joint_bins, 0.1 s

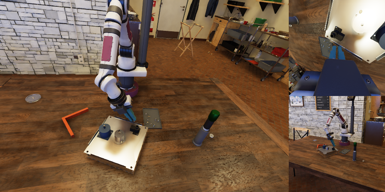R joints 15 33 112 14 60 -45, 341 4 852, -8 43 -90, -17 -90 -41, 6. Camera 755 -66 1329, -75 20 -62, 17 98 11

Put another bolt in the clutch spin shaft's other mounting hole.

127 120 136 126 105 121 0
